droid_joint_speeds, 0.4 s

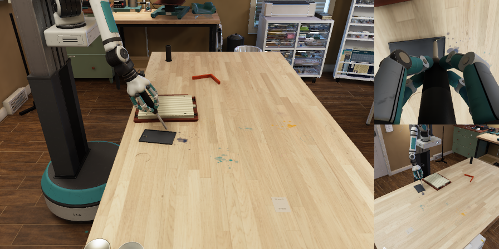R joints 52 48 101 64 26 -49, 505 -413 898, 48 1 -88, 43 -88 22, 25, tips 0 -22 146, 19 -7 146, 12 16 146, -12 16 146, -21 -7 146. Torso joints 776. Base. Camera 685 -1567 1505, -2 86 -52, 100 3 0

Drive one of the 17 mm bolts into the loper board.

[0.39, 0.25, 0.22, 1.35, 0.62, -0.98, 0.94, 0.000, 0.000, -0.002, 0.000, 0.000, 0.000, 0.000, 0.000, 0.000, 0.000, 0.000, 0.000, 0.000, 0.000, 0.000, 0.000, 0.000, 0.000, 0.000]
